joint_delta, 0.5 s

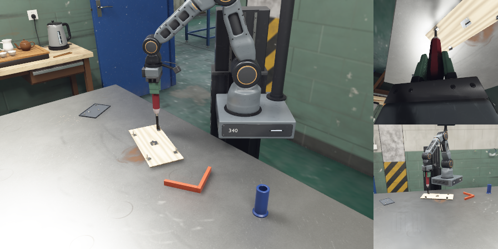R joints 91 10 121 -1 49 3, 52 -370 965, -1 0 -100, 100 -6 -1, 28. Torso joints 480. Base. Camera 1337 -185 1477, -88 -4 -47, -3 100 -2

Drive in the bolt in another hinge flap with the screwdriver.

R499502501500496502472 B500500500
